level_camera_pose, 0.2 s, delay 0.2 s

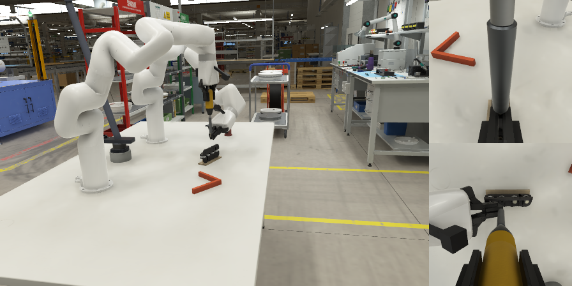R -31 204 1505, 1 100 0, -56 1 -83, 35. L -18 389 1525, -50 41 -77, -84 0 55, 4. Camera 507, -1 27 96, 100 4 0
R492551626501600500444501417035 L495597631450541423416500555004

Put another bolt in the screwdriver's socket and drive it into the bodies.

R492551626501600500444500417000 L496597631450540423416500555000
